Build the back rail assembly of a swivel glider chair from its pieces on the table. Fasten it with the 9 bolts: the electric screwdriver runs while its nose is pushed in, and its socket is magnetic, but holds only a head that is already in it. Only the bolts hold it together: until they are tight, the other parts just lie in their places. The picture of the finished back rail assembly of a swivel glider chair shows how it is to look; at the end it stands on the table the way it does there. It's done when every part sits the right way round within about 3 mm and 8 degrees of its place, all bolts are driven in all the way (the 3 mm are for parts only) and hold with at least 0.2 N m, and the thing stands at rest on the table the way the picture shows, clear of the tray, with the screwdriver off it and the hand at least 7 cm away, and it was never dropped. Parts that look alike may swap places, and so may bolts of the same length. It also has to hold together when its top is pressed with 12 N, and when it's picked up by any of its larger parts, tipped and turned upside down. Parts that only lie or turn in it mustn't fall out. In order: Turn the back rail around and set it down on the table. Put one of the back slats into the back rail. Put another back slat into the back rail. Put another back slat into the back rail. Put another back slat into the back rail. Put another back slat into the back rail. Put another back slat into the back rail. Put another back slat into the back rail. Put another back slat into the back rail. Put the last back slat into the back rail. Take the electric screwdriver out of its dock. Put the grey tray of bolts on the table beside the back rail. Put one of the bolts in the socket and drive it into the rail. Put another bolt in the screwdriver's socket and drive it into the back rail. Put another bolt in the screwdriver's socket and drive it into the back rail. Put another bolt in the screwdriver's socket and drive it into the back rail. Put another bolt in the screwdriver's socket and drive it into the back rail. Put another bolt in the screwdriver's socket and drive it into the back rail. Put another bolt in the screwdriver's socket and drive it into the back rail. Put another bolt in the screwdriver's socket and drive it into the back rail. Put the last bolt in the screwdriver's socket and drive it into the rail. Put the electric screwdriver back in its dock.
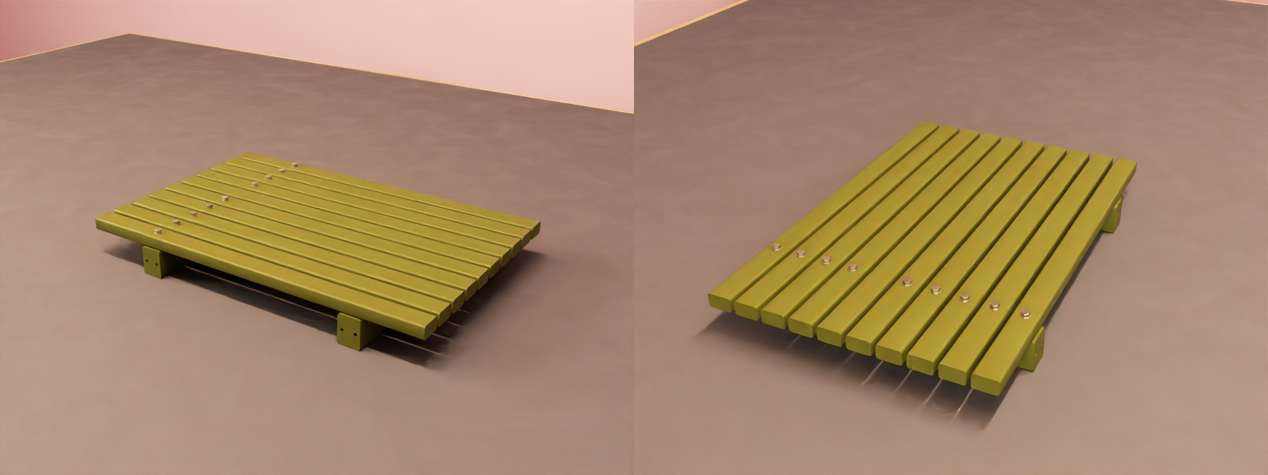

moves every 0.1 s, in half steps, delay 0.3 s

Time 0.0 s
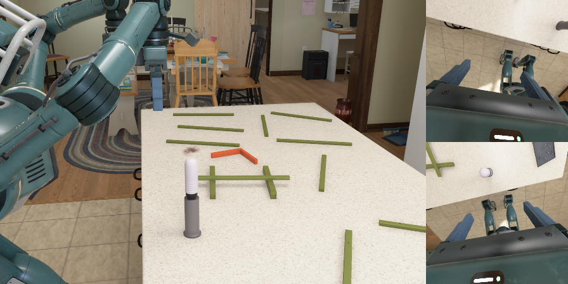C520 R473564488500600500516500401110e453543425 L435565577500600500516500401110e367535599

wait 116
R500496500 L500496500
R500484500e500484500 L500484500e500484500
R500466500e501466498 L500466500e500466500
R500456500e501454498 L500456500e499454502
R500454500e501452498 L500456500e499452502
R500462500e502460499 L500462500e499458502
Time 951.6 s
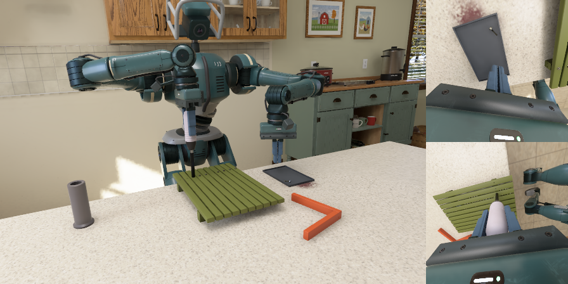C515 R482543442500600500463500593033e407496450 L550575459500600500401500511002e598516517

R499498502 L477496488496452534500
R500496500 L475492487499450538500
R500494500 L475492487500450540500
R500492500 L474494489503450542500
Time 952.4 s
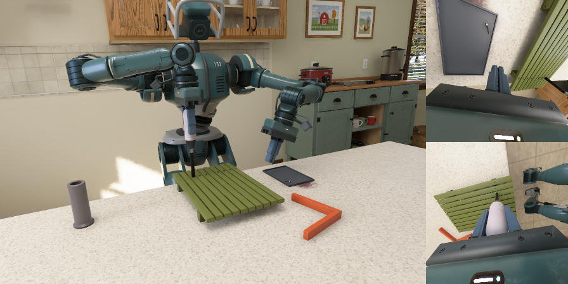C515 R482542442500600500463500593033e407496450 L542572455461591486420459456002e603524527

R508460502 L475492487520460549500
R522452505 L474490489522462549500
R546454506 L476490490523466548500
R571458507 L479488489526468550500
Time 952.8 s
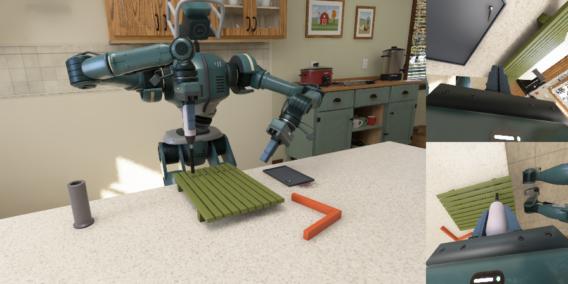C515 R482538442500600500463500593033e408494450 L537571452439575477458444429002e604531533

R588466507 L479488489529472553500
R599470508 L478488491529476553500
R597472507 L478488491530478551500
R589472506 L478488491533482550500
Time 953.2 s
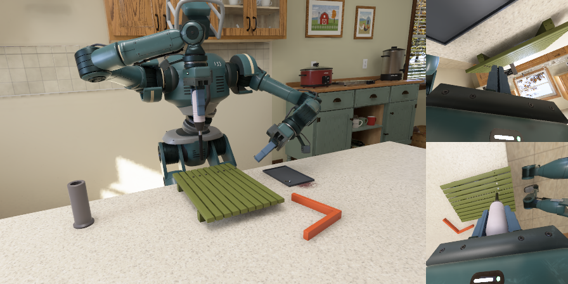C515 R491528443500600500463500593033e418489448 L532568450421554470500451413002e602538537

R570476504 L474488489530488547500
R550482503499500497500 L471488487525490540500
R527490500 L471486487516494526500
L474484489507498513500
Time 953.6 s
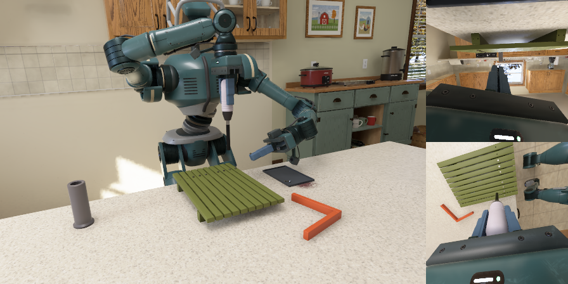C515 R512522445500600500463500593033e439484448 L527566448410527465530479407002e598546539

L482484491503498504500
L490488497
L497494501500500500500
hold
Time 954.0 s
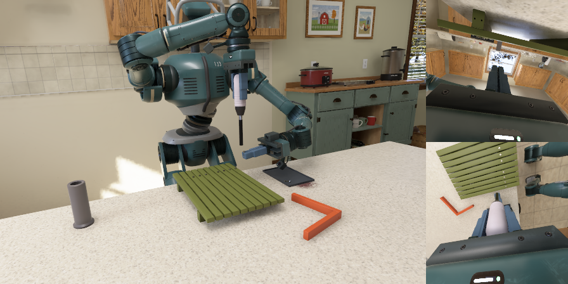C515 R520520445501600500463500593033e446483449 L521563445408512463537499407002e593551537

hold
hold
hold
hold
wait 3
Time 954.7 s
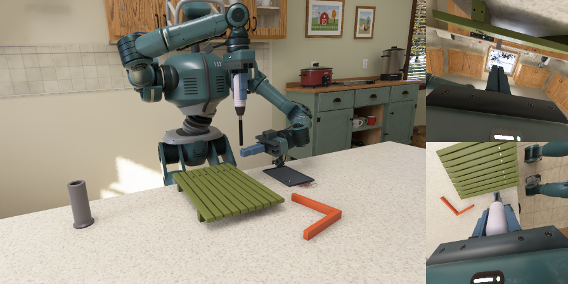C515 R519520445501600500463500593033e446483449 L519561444408512463537499407002e593551536

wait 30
L500498500
L499494502
L498490504
L498490504
L499490502
L499492502
L502492501e505492498
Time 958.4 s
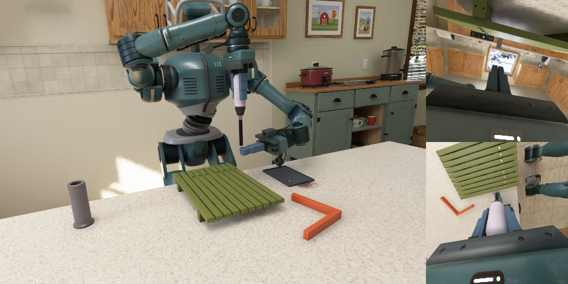C515 R519520445501600500463500593033e446483449 L519559445408512463537499407002e593550537

L502494501
L502492501
R500498500 L500500500
hold
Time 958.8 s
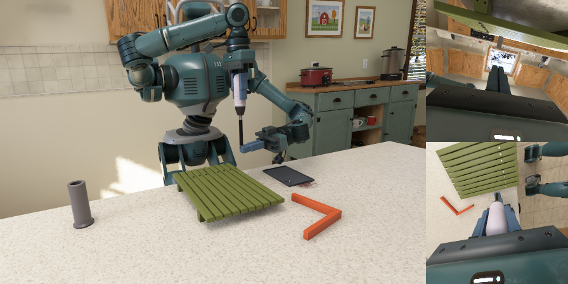C515 R520519445501600500463500593033e446483449 L519558445408512463537499407002e594549537

hold
hold
hold
hold
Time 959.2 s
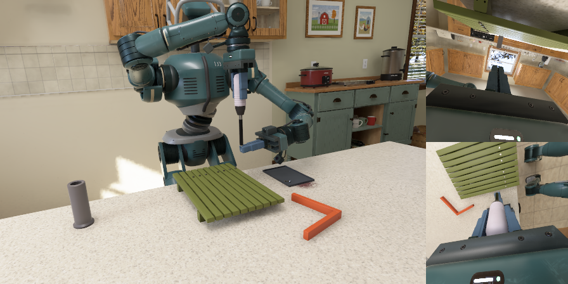C515 R520519445501600500463500593033e446483449 L519558445408512463537499407002e594549536

L500498500
L500494500
L500490500
L500486500499500502500
L500484500
L500486500
L500488500
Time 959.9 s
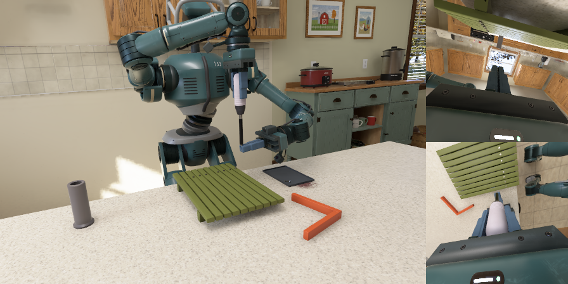C515 R520519445501600500463500593033e446483450 L519557445408513463537500407002e595549536

hold
hold
L498500499
L498506499
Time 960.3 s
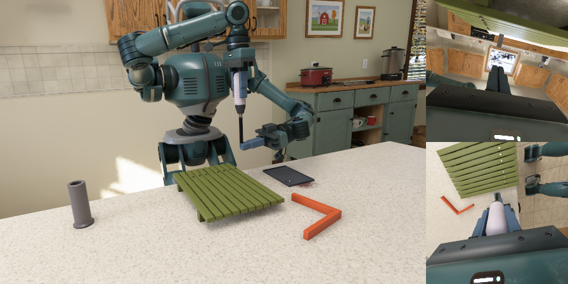C515 R520518445501600500463500593033e446482450 L519556445408512463537500407002e595548536

hold
hold
hold
hold
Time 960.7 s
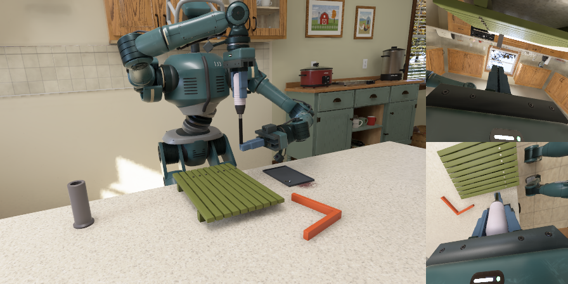C515 R519519445501600500463500593033e446482450 L519556445408512463537500407002e595548536

hold
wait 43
L500498500500500500514
L500498500500500500510
hold
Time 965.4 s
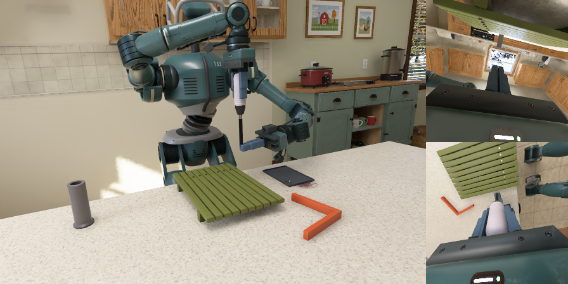C515 R519519445501600500463500593033e446483450 L519557445408512463537500407002e595549536

hold
L503502504
L511504505
L519504507503500499500
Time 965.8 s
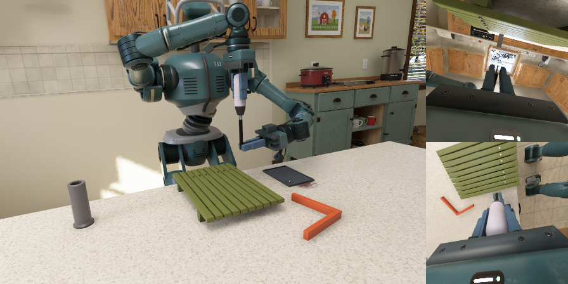C515 R520520445501600500463500593033e446483449 L519556445408512463537499407012e595548536

R496498500 L529508508513498496500
R489500499e485492499 L534510508527496491503
R470506498 L534514504541492485500
R447512498 L529518501552488482496
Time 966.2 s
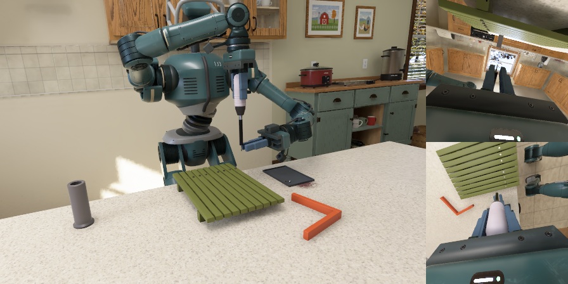C515 R519520445501600500463500593033e446483449 L522557446408513463538501407012e596548538

R427520494 L526520498557482480500
R413524494 L526518498559478477500
R406526494 L526518498558476476500
R403524495 L528520499555472476500
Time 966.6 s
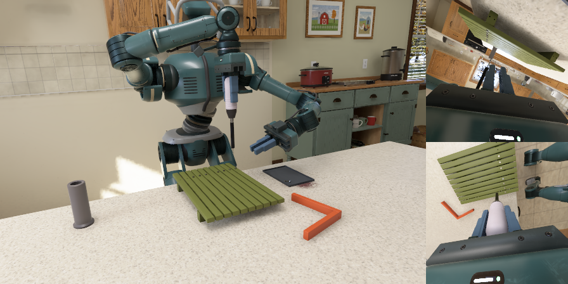C515 R511522445501600500463501593033e439483448 L529560447414535464546527415010e602538537

R406524494 L529518497553468476500
R412524495 L529516497551464475500
R430524496e431514521 L529516497548462473500
R450524497 L530516499546460472500
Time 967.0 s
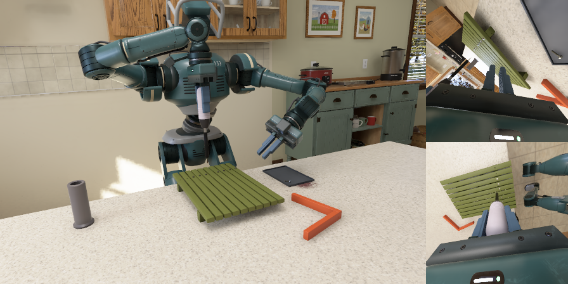C515 R490528443501600500463501593033e419488448 L535565446429564470567548444010e605523531

R472520497 L530514499542456470500
R491514500 L530514499538454470500
L532514499534452468500
R500500500 L532512499531452466500
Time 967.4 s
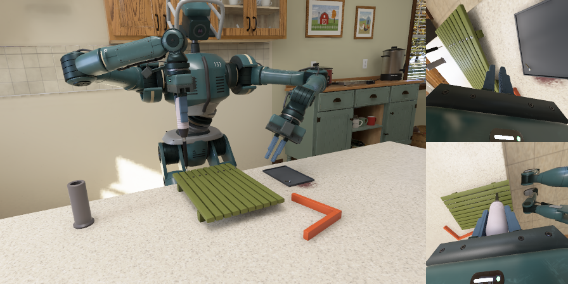C515 R476534442501600500463501593033e403492452 L542568446452586480588545484010e603512524

L530512499526452466500e465462459
L527514500521454468500
L522522500516464474500
L517530502512476481500
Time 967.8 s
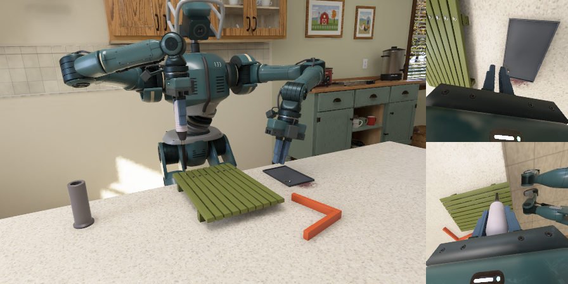C515 R476535442501600500463501593033e402493452 L549571446480598491594521527010e598504515

L509528500505488489500
L502522501
hold
hold
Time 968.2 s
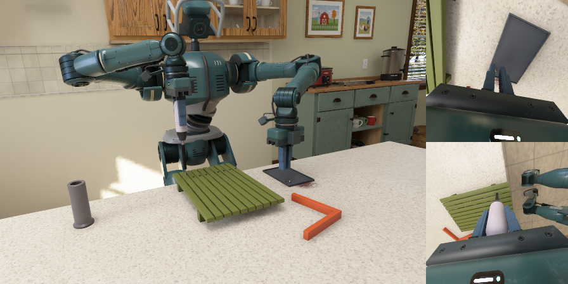C515 R476535442501600500463500593033e402493452 L553576446499600500587501550010e591500508

L500500500
hold
hold
hold
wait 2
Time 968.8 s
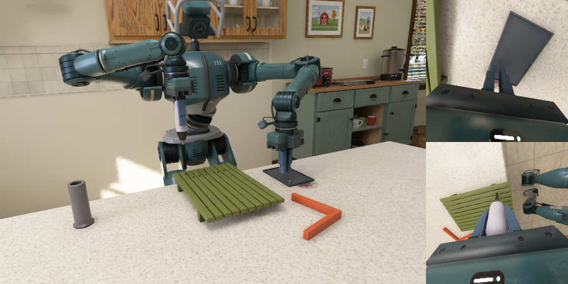C515 R476535442501600500463500593033e402492452 L553578446500600500586501550010e590502508

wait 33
R502500496
R504502493
R505504491
R505504491
R504504493
R502502496
R500502500
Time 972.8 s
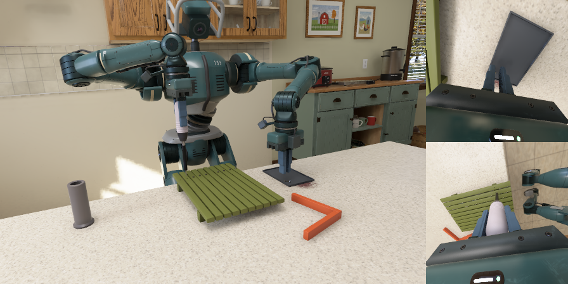C515 R476536441501600500463500593033e402493452 L553578446500600500586500550010e591502508

R500504500
R500506500
R500506500
R499504502
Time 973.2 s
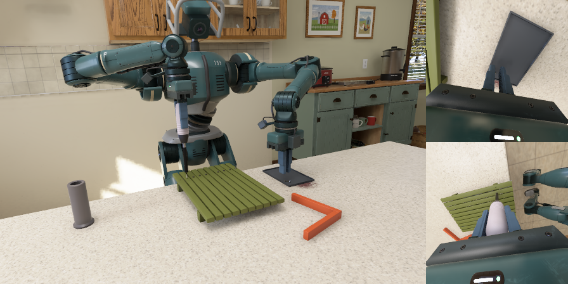C515 R477537440501600500463500593033e403493452 L553578446500600500586501550010e591502508

R499504502
R500504500
R500502500
R500502500
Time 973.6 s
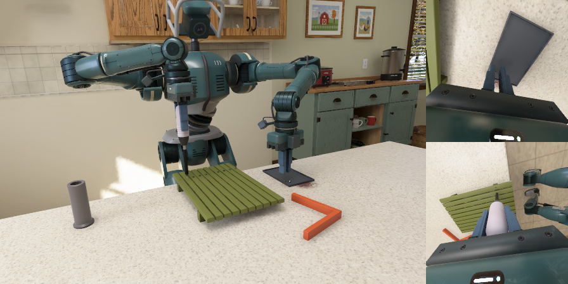C515 R477539440501600500463500593033e403494452 L553578446500600500586501550010e591502508

R500504500
hold
R500502500
R500502500
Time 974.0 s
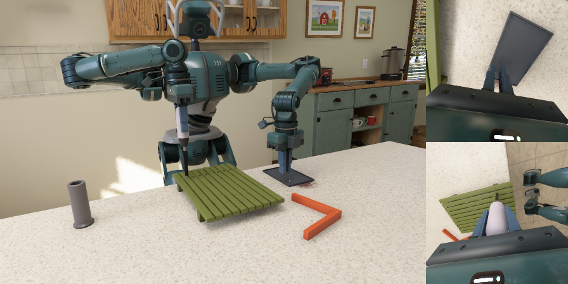C515 R477540440501600500463500593033e403495452 L553578446500600500586501550010e591502508

R500498500
hold
hold
hold
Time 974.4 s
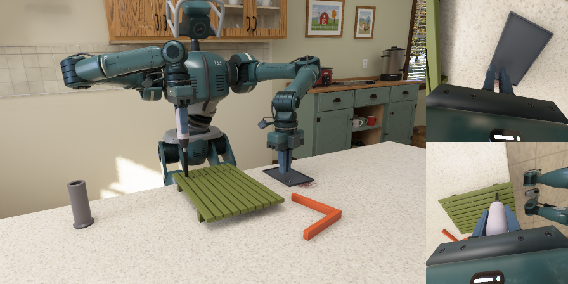C515 R477541440501600500463500593033e403495452 L553578446500600500586501550010e591502508

hold
hold
hold
hold
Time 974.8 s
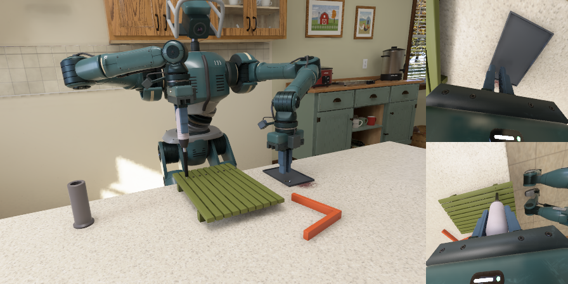C515 R477541440501600500463500593033e403495452 L553578446500600500586501550010e591502508

hold
hold
hold
hold
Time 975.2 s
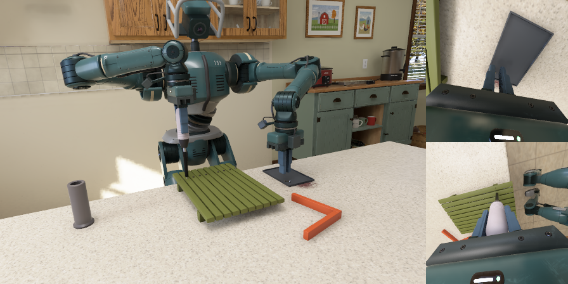C515 R477541440501600500463500593033e403495452 L553578446500600500586501550010e591502508

hold
hold
hold
hold
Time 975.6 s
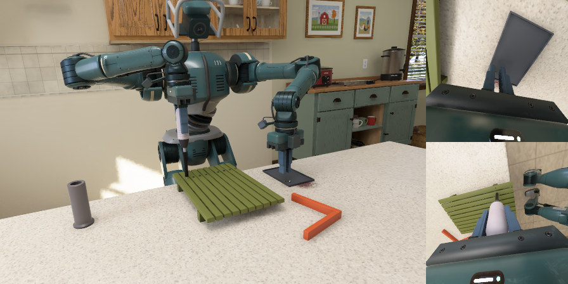C515 R477541440501600500463500593033e403495452 L553578446500600500586501550010e591502508

hold
hold
hold
hold
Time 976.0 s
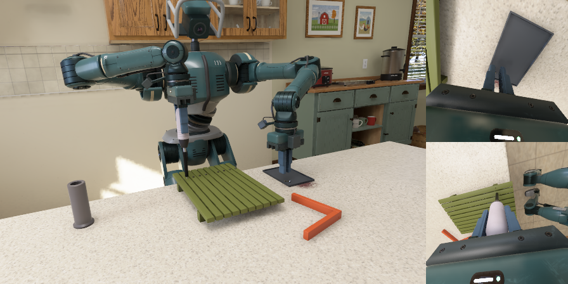C515 R477541440501600500463500593033e403495452 L553578446500600500586501550010e591502508

hold
R500504500
R500510500
R500512500
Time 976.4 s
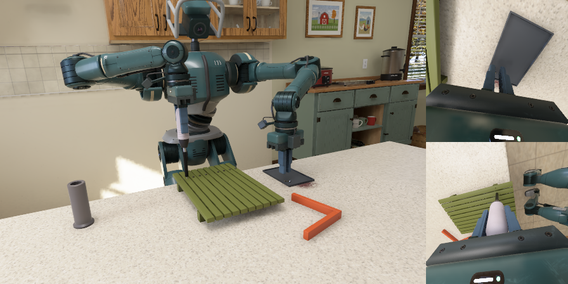C515 R477541440501600500463500593033e403495452 L553578446500600500586501550010e591502508

hold
hold
hold
hold
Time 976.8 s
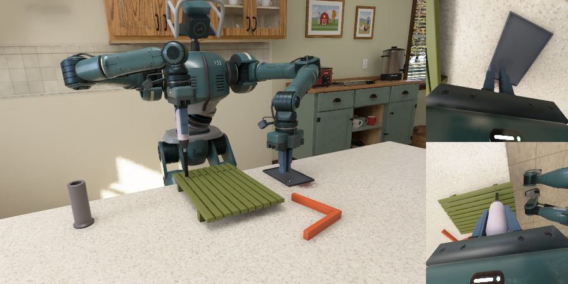C515 R477541440501600500463500593033e403495452 L553578446500600500586501550010e591502508

R500510500
hold
hold
hold
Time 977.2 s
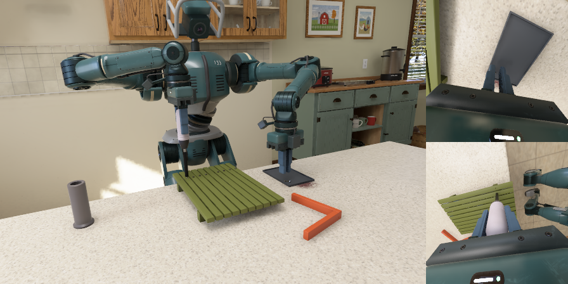C515 R477541440501600500463500593033e403495452 L553578446500600500586501550010e591502508

hold
hold
R500510500
hold
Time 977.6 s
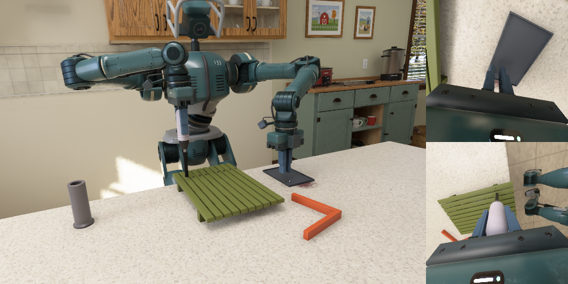C515 R477541440501600500463500593033e403495452 L553578446500600500586501550010e591502508

hold
hold
hold
hold
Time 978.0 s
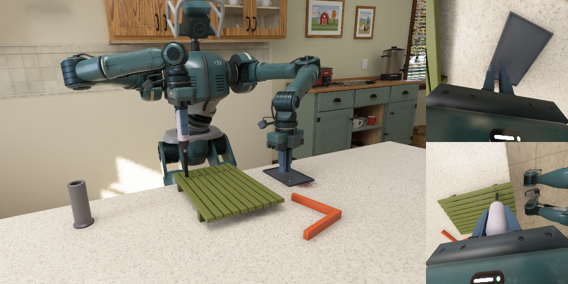C515 R477542440501600500463500593033e403495452 L553578446500600500586501550010e591502508

R500510500
hold
hold
hold
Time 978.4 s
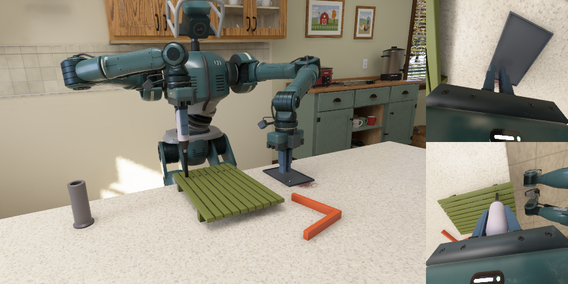C515 R477542440501600500463500593033e403495452 L553578446500600500586501550010e591502508

hold
hold
R500510500
hold
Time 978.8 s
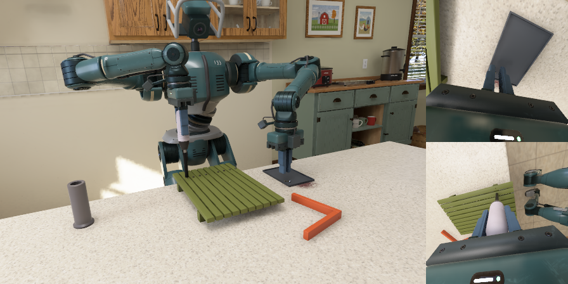C515 R477542440501600500463500593033e403496452 L553578446500600500586501550010e591502508

hold
hold
hold
hold
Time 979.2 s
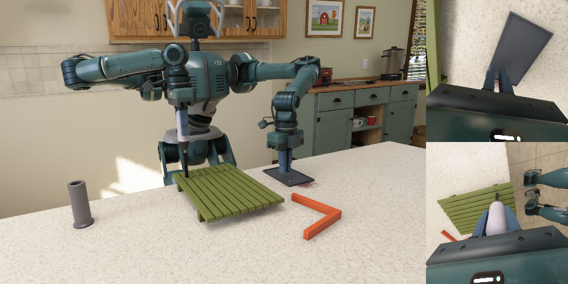C515 R477542440501600500463500593033e403496452 L553578446500600500586501550010e591502508

R500510500
hold
hold
hold
